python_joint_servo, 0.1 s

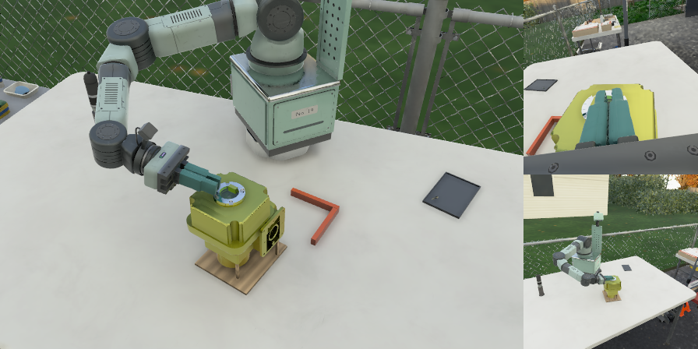R joints 16 96 79 89 -12 60 83, 324 356 227, -70 69 -18, 70 71 0, 6. Camera 514 995 810, -32 -69 -65, -91 42 0
arm.servo_j([0.275, 1.676, 1.377, 1.551, -0.205, 1.048, 1.447])
arm.gripper.move(0.006)

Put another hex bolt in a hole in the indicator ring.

arm.servo_j([0.275, 1.682, 1.377, 1.547, -0.202, 1.052, 1.444])
arm.gripper.move(0.000)
